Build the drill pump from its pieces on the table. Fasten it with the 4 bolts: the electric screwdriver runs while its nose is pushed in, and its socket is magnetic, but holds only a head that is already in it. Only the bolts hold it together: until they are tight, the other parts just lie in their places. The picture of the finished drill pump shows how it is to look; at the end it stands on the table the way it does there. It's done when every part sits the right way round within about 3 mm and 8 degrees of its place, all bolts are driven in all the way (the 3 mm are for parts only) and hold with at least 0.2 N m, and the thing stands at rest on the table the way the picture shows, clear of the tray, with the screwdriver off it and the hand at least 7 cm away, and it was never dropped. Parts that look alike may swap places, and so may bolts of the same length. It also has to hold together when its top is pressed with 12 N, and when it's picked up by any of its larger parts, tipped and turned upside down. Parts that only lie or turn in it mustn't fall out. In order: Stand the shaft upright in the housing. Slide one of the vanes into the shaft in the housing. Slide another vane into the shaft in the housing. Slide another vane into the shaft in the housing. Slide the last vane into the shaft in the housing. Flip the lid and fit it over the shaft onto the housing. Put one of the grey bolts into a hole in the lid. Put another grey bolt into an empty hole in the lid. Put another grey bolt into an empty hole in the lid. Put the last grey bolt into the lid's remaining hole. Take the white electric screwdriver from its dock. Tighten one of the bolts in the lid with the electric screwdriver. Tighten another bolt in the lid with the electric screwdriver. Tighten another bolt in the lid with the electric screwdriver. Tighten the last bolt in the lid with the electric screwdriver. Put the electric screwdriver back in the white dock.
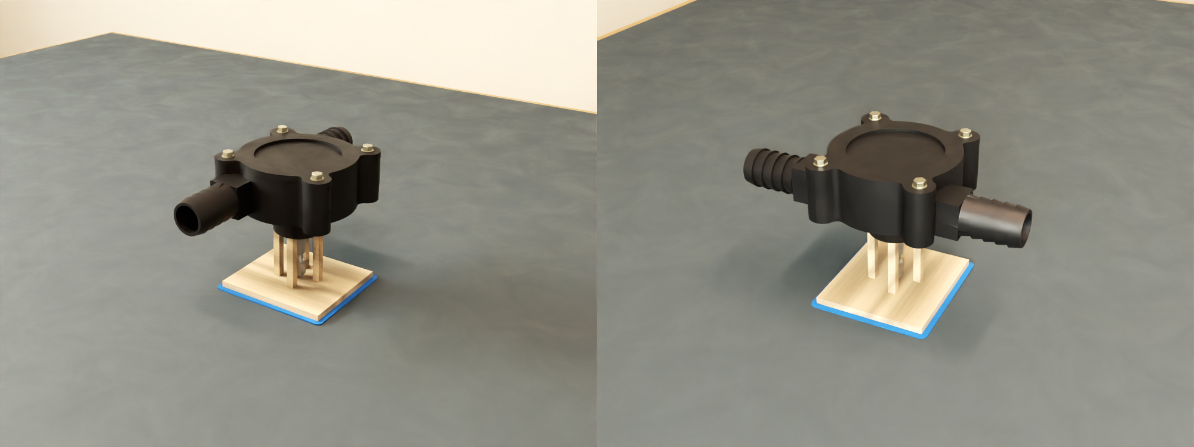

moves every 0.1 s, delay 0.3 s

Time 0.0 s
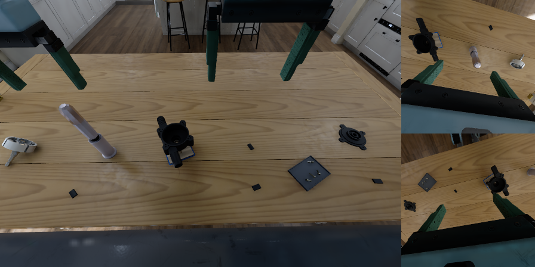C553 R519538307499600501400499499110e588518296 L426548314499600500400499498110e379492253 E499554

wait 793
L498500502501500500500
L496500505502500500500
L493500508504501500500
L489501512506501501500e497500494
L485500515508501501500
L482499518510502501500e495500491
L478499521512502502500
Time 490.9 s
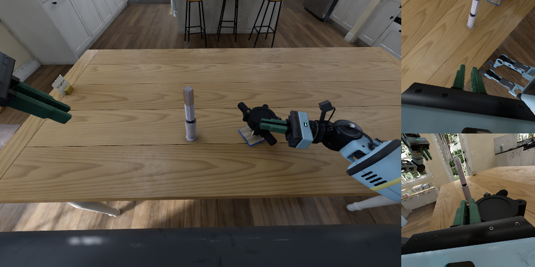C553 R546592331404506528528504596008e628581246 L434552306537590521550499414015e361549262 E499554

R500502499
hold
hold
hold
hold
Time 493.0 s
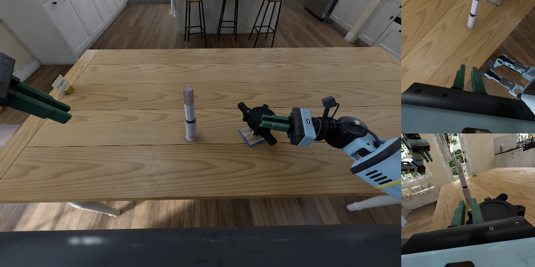C553 R546588331404507528528503596015e629579246 L434552306537590521550499414015e361549262 E499554

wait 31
E493497
E476491
E458485
E455484
hold
hold
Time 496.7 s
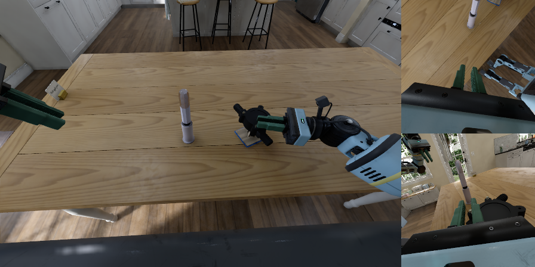C553 R543590328403507524524503597015e630581246 L433554298536590522554499416015e362550252 E494552

hold
hold
hold
hold
hold
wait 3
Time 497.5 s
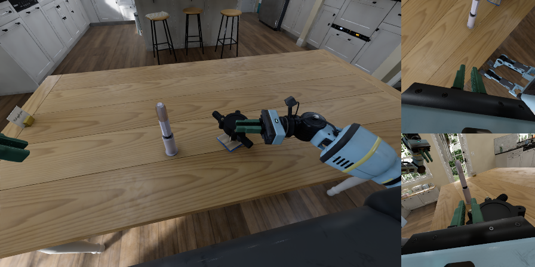C550 R527589336401507508508503600015e627580270 L423553289532590528567499425015e361550231 E488550

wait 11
R501499500499500500500
R505498503498501498500
R511495507497502496503
R520492512494504492500
R528489518491506489496
R536486523488508486500
R542486525486511485500
R546489526485513485500
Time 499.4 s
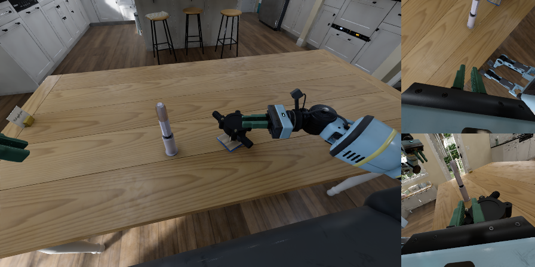C550 R534587340402516512514510599018e630574270 L423553289532590528567499425015e361550231 E488550

R548493526484515486500
R548496525484517487500
R548498523484518489500
R547500521484520490500
R547503519484521491500
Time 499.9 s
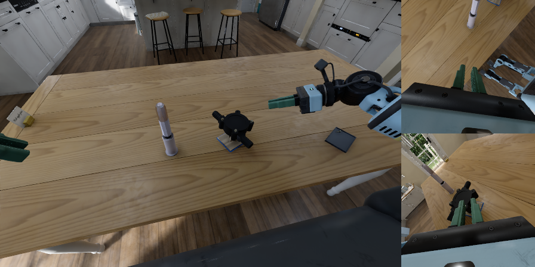C550 R558581354415546525541529586014e636557271 L423553289532590528567499425015e361550232 E488550

R546504518485522493500
R545506517486523494500
R544507515487523494500
R543509512487524495500
R542511510487525496500
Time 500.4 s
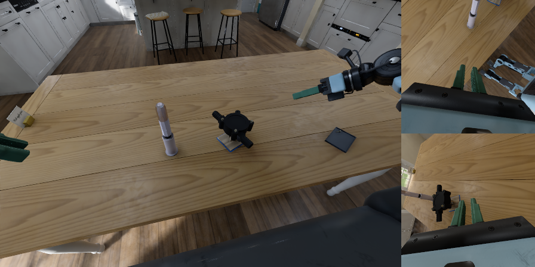C550 R587582366439570538577541548014e637550271 L423553289532590528567499425015e361550232 E488550

R542513508488525496500
R540514504489525497500
R539514502489526497500
R538517499489527497500
R536519497490528497500
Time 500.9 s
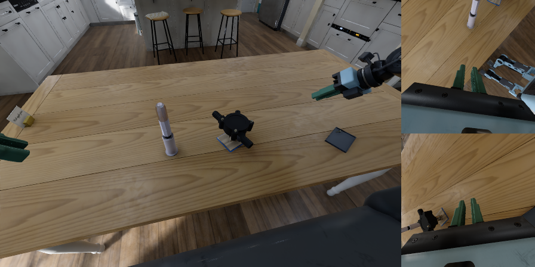C550 R608587371462582542591541503014e637549271 L423553289532590528567499425015e361550231 E488550

R536520493490528498500
R535520490490529498500
R533521488490530498500
R531522486490530498500e500499501
R528524483490531498500
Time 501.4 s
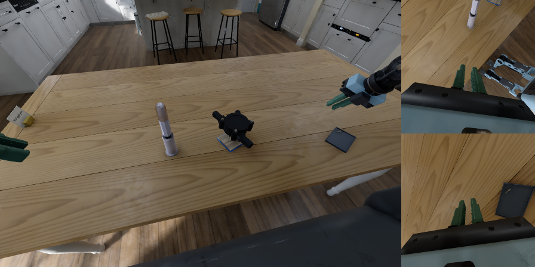C550 R630598369490592537576531444014e637549271 L423553289532590528567499425015e361550231 E488550

R526524482490530498500
R522524483491527498500
R518523485492523499500
R511518489494516500500
R506513493497510500500
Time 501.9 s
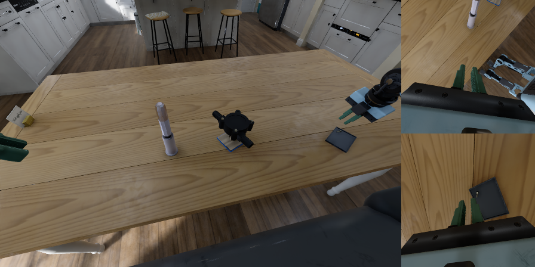C550 R645610360509598520534516407014e636550272 L423553289532590528567499425015e361550232 E488550

R503508496
R501505499499501500500
R500502500
R499501500500500500500
R500500500
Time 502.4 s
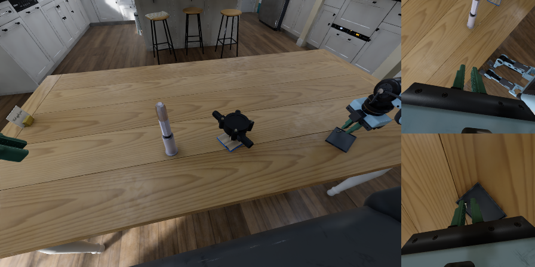C550 R649617357512599512517510402014e635552273 L423553289532590528567499425015e361550232 E488550

hold
hold
hold
hold
hold
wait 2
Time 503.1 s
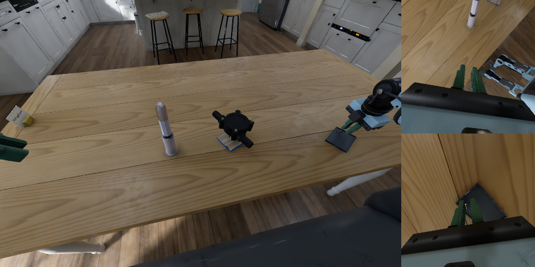C550 R648617357512599512517510402014e635552273 L423553289532590528567499425015e361550232 E488550

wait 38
R499500501500501500500
R499501502500502500500
R499503503500502500500
R499503503500502500500
R499503502500503500500
R500503502
R500504502500502500500
R499504502
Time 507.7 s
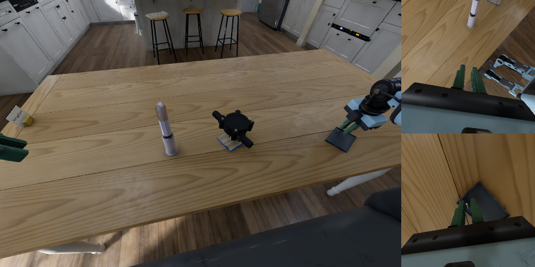C550 R648618358512599512514510401014e634553275 L423553289532590528567499425015e361550232 E488550

R500504501
R501504500
R501503500
R500503501
R500503501
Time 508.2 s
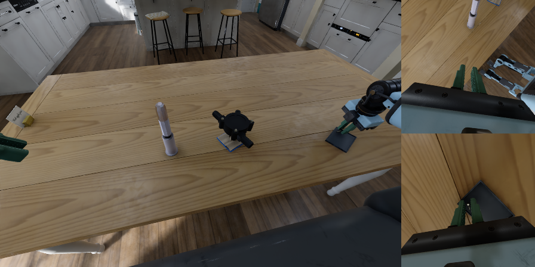C550 R648620359513599511511510401014e633554276 L423553289532590528567499425015e361550232 E488550

hold
R500500500
hold
hold
hold
hold
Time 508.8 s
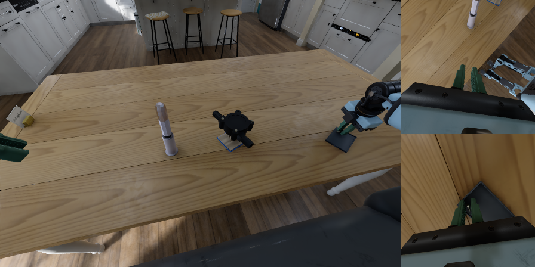C550 R648621359513599511511510401014e633555276 L423553289532590528567499425015e361550232 E488550

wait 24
R500500500500500500486
hold
hold
hold
hold
hold
hold
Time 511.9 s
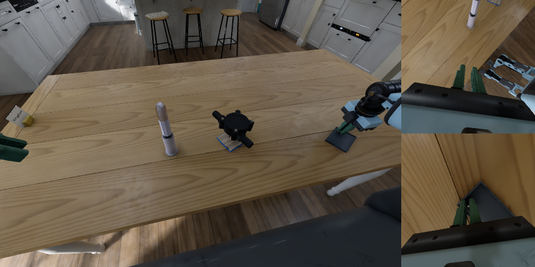C550 R648621359513599511511510401008e633555276 L423553289532590528567499425015e361550232 E488550

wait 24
R500498500
R499495501
R496490504501497501500
R490487508501492502500
R482485514502485504500
R473485522503478506500
R466486525505474507500
R462486525507470507500
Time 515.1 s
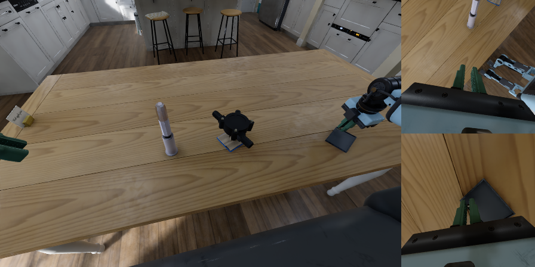C550 R645616361509599514520512403008e633554277 L423553289532590528567499425015e361550232 E488550

R461486522509469506500
R460485520511470505500
R461484517512472503500
R463484514514473502500
R464485510515475502500
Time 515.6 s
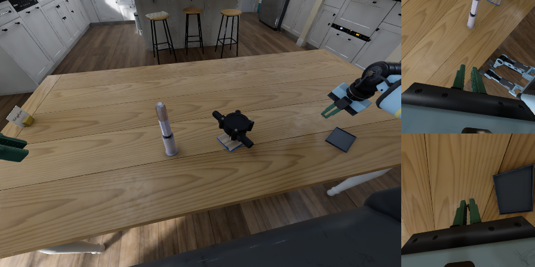C550 R625608374488596525564527428008e628555283 L423553289532590528567499425015e361550232 E488550

R466486507516477502500
R467487504516479502500
R467488503516480502500
R467489502517481502500
R467489501517481502500
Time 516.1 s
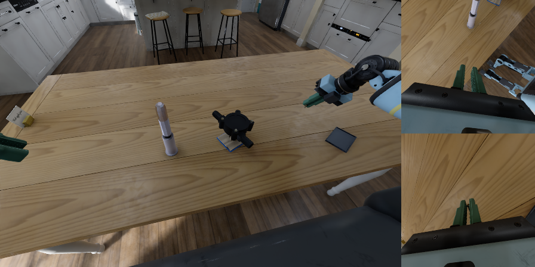C550 R605600379469586540587543476008e630556280 L423553289532590528567499425015e361550232 E488550

R467490499517482502500
R466490498518482502500
R466490496519482503500
R465490495519483504500
R463491492520483504500e501508496
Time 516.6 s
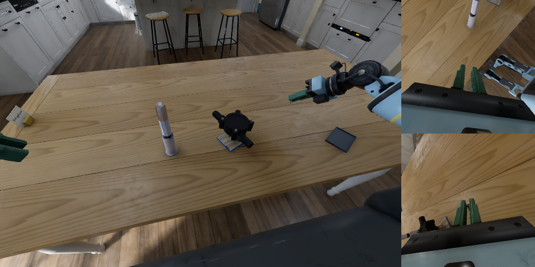C550 R587594380450570550586545522008e632558277 L423553289532590528567499425015e361550232 E488550

R461491490521482504500
R459491488521482504500
R456493486522483505500
R454495484524483506500
R454496482524484506500
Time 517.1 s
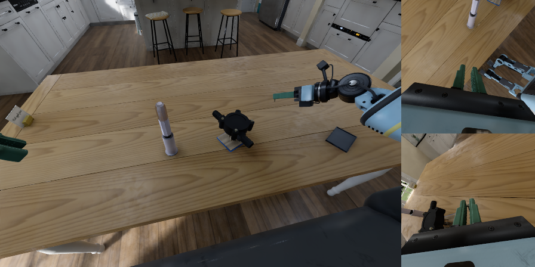C550 R571591373428546552569534564008e636566272 L428554286532590528567499425015e365551230 E488550

R457497483523485506500
R461499484521487507500
R469501487516490506500
R479504490510494504500
R488505494506496502500
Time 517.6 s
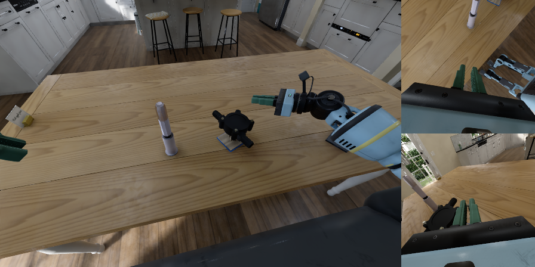C550 R547588364411517542543505590008e626585271 L428554286532590528567499425015e365551230 E488550

R495505498
R499503500
hold
hold
hold
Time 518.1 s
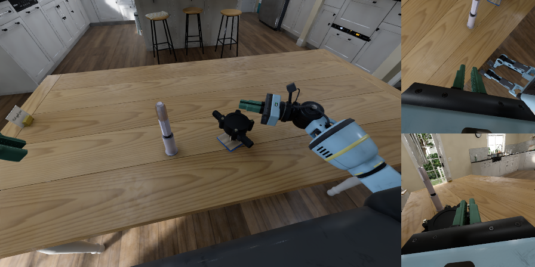C550 R539590360407506535535494594008e621591271 L428554286532590528567499425015e365551230 E488550

hold
hold
R500500500
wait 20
R499502499
R499504497499500500500
R499504497
R499504497499500501500
R499504498
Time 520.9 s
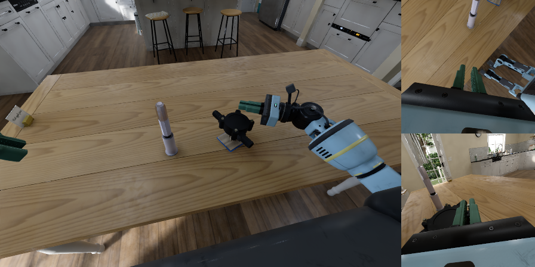C550 R538591360407507535535495594008e621591271 L428554286532590528567499425015e365551230 E488550

R500504500
R500503500
R499501500
hold
R500500500
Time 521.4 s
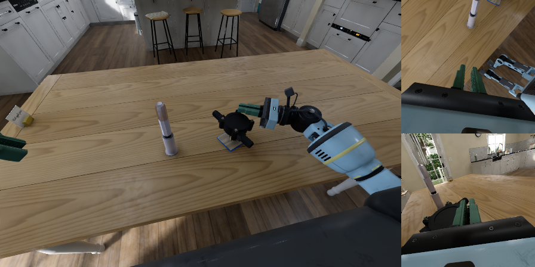C550 R538593359407506535535496594008e621592270 L428554286532590528567499425015e365551230 E488550

R501501500
R501502500
R501502500
R500502501
R500502501
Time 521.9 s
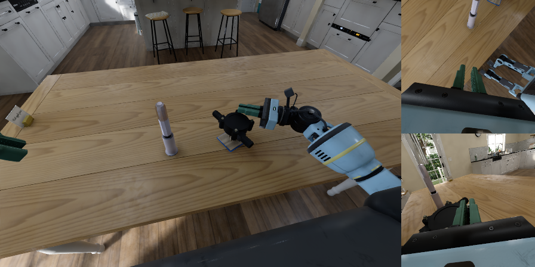C550 R538594359407506535535496594008e621593270 L428554286532590528567499425015e365551230 E488550

R500502500
R500502500
R500502500
hold
hold
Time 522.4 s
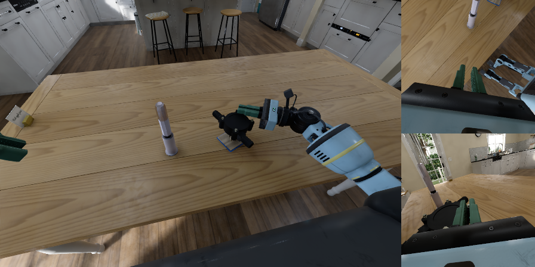C550 R534593361406506535535496594008e616591272 L423553289532590528567499425015e361550232 E488550

hold
hold
Re493507498
R500502501500500499514
R500502501500500499507
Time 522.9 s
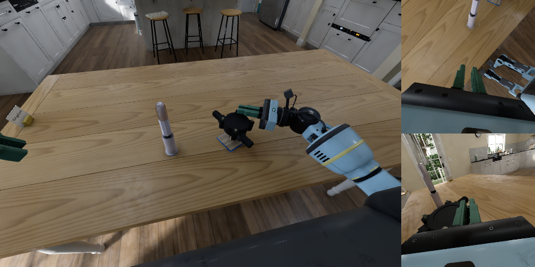C550 R534593361406506535535496594008e616591272 L423553289532590528567499425015e361550232 E488550

hold
hold
hold
R501498500
R501496500
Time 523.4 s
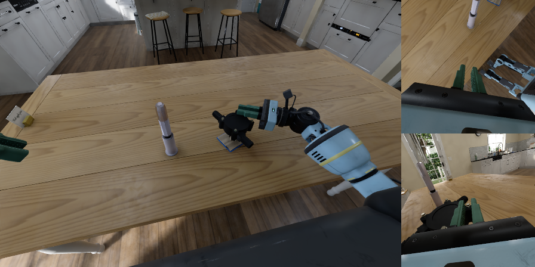C550 R534594362406507535534496594015e614593272 L423553289532590528567499425015e361550232 E488550

R500494500
R499493500
R500492500
R500493500
R500495500
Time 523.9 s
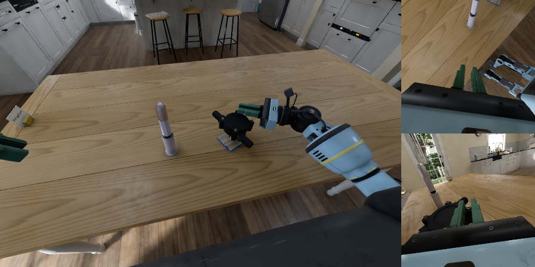C550 R534592362407507535535496594015e615593272 L423553289532590528567499425015e361550232 E488550

R500497500
hold
hold
hold
hold
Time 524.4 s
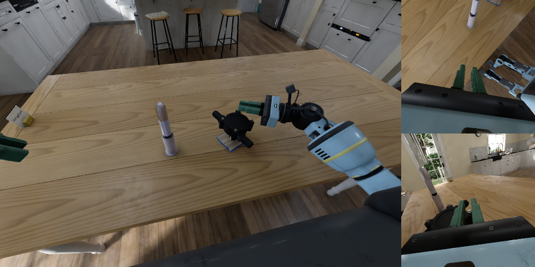C550 R534589362406507535535496594015e616591273 L423553289532590528567499425015e361550232 E488550

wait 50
R498499499499500499500
R495497497498500497500
R489492495497499493540
R481486491496498488540
R475481488494497483531
R471477486493496480500
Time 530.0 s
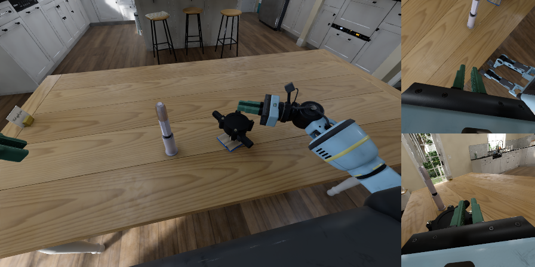C550 R531587360407513534534496594025e618588274 L423553289532590528567499425015e361550232 E488550

R470474484492496478500
R470473484492497476500
R469475484492497474500
R467481483493496473500
R465490483493496472500
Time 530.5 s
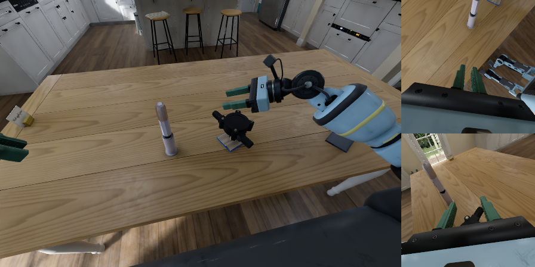C550 R516574353417550524526497597056e617567291 L423553289532590528567499425015e361550232 E488550

R464501481493496471500
R464510480493495470500
R464514480494495469500
R465515480495495469500
R468514482496495473500
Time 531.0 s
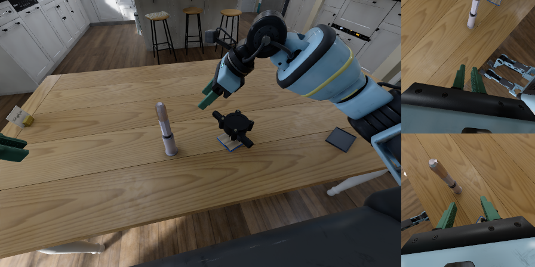C550 R497571343454588510517498599056e588551312 L423553289532590528567499425015e361550232 E488550

R472512486498496479500e443479502
R479510491499498486500e460481499
R485507495499499492500
R491504498
R495501500
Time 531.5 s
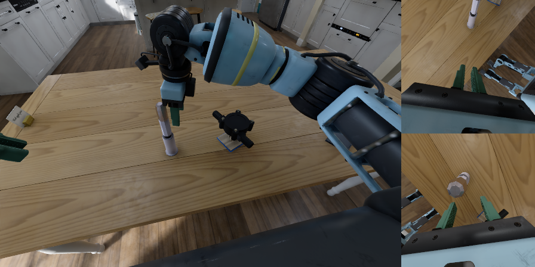C550 R480578334498600502509498600056e555539316 L423553289532590528567499425015e361550232 E488550

hold
hold
hold
hold
hold
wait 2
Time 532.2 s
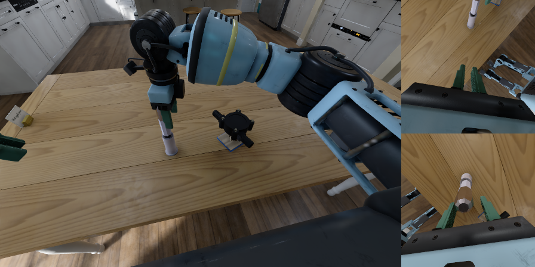C550 R482580331500600501509499600056e555540313 L428554286532590528567499425015e365551230 E488550

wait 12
R500500500500500500490
R499501500
R497503500
R496506499
R494508500
R493508500
R492507500
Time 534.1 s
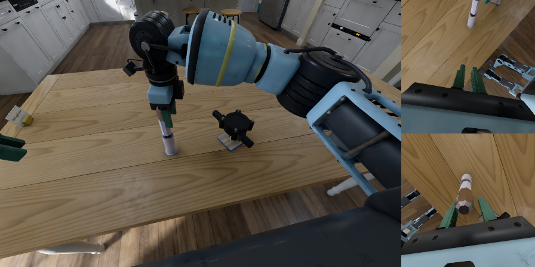C550 R481581331500600501509499600046e555540313 L428554286532590528567499425015e365551230 E488550

R491505501
R492503501
R494502500500501500500
R496501500
hold
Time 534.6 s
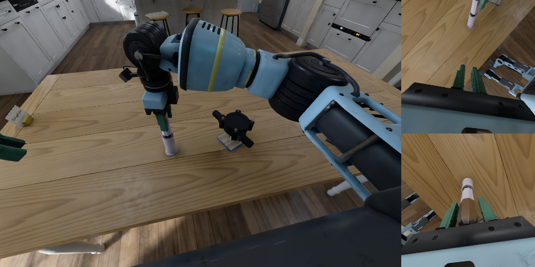C550 R477585332500600501509499600046e550542312 L428554286532590528567499425015e365551230 E488550

hold
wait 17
R500500500500500500460
R500500500500500500460
R500500500500500500460
hold
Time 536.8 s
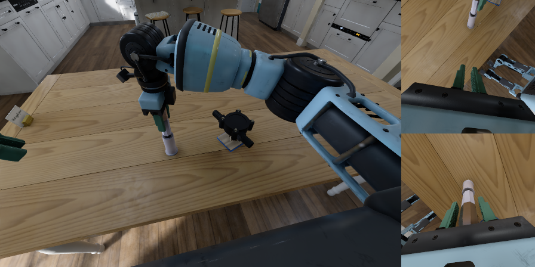C550 R476585332500600501509499600046e549542312 L428554286532590528567499425015e365551230 E488550

hold
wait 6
R499498499
R499495500
R499489500
R500482500
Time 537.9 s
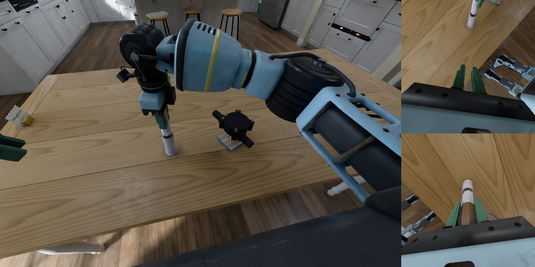C550 R476585332500600502510498600027e549542312 L428554286532590528567499425015e365551230 E488550

R500476500
R500472501
R500469500e498474497
R500469500
R500472500e498476496
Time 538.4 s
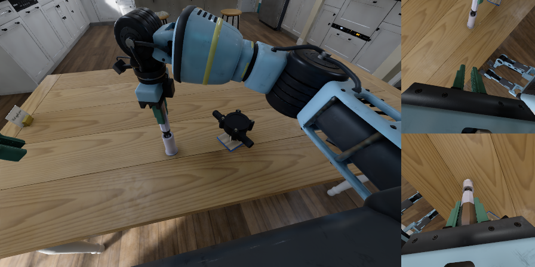C550 R476578332500600501510499600027e548538312 L428554286532590528567499425015e365551230 E488550

R500478500e498478496 Le500503502
R499480500
R500487499
R499488500
R500496500
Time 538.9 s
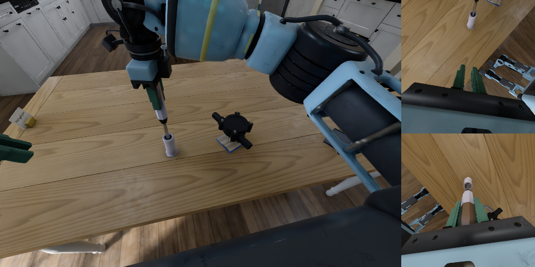C551 R473564329500600501510499599027e545526307 L425556284533590528566499425015e361552227 E488550

hold
hold
hold
hold
hold
